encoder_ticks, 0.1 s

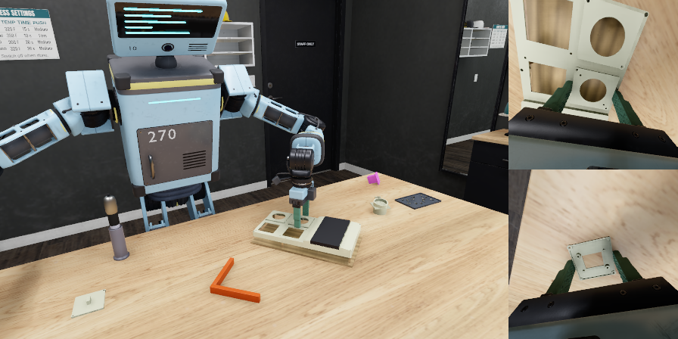R joints 52 68 -51 71 -103 70 -44, 424 -585 772, 0 0 -100, -68 73 0, 70. L joints 57 57 -59 111 -118 86 -98, 407 314 815, 0 0 -100, -58 81 0, 74. Torso joints 467. Base. Camera 1159 -225 1294, -85 42 -31, 46 89 -5
2638,2818,1467,2860,870,2842,1547,70,2702,2701,1380,3307,702,3031,936,74,467,0,0,2048

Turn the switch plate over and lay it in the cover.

2638,2817,1467,2858,871,2841,1546,56,2701,2700,1380,3306,702,3030,936,88,467,0,0,2048
